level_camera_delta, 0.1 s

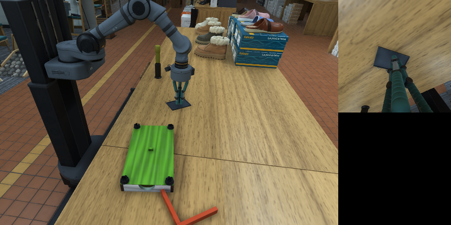R 65 578 942, 0 100 0, -1 0 -100, 9. Base. Camera 610, 1 57 82, 100 -2 0

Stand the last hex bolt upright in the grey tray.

R501500497500519500498
